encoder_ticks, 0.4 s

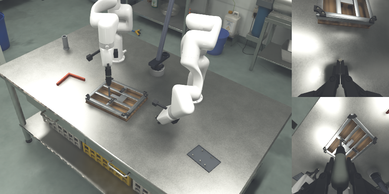R joints 38 9 2 98 0 73 82, 466 5 1039, 1 0 -100, -67 -74 -1, 31. L joints 12 9 -31 140 44 64 -132, 403 324 833, -11 -63 -77, -97 -8 21, 2. Camera 1370 960 1989, -60 -46 -66, -63 78 3
2481,2153,2067,3158,2044,2875,2979,31,2185,2149,1696,3638,2546,2774,551,2

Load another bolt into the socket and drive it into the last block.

2480,2152,2067,3156,2044,2877,2979,0,2146,2298,1754,3617,2785,2948,233,0
